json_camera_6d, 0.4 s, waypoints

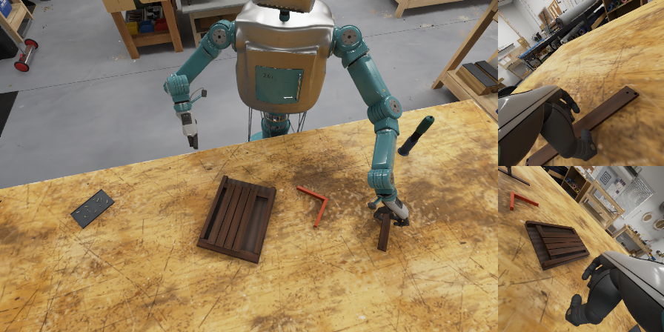R -209 -94 1008, 3 54 84, 19 82 -54, 21, tips 16 22 106, 17 72 108, 7 44 74. L 528 215 977, -4 65 76, -92 -33 24, 23, tips 17 -21 107, 17 -73 108, 7 -44 74. Base. Camera 961, -3 -54 -84
{"right": {"position": [-0.209, -0.094, 1.008], "rotation": [0.981, -0.177, 0.079, 0.191, 0.821, -0.538], "gripper": 0.021, "thumb": [0.016, 0.022, 0.106], "index": [0.017, 0.072, 0.108], "middle": [0.007, 0.044, 0.074]}, "left": {"position": [0.528, 0.215, 0.977], "rotation": [-0.402, 0.683, -0.610, -0.915, -0.326, 0.237], "gripper": 0.023, "thumb": [0.017, -0.021, 0.107], "index": [0.017, -0.073, 0.108], "middle": [0.007, -0.044, 0.074]}, "base": [0.000, 0.000, 0.000]}

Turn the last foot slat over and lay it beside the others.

{"right": {"position": [-0.209, -0.094, 1.008], "rotation": [0.981, -0.177, 0.079, 0.192, 0.821, -0.538], "gripper": 0.021, "thumb": [0.016, 0.022, 0.106], "index": [0.017, 0.072, 0.108], "middle": [0.007, 0.044, 0.074]}, "left": {"position": [0.530, 0.225, 0.992], "rotation": [-0.399, 0.684, -0.611, -0.916, -0.323, 0.237], "gripper": 0.023, "thumb": [0.017, -0.021, 0.106], "index": [0.017, -0.073, 0.108], "middle": [0.007, -0.044, 0.073]}, "base": [0.000, 0.000, 0.000]}
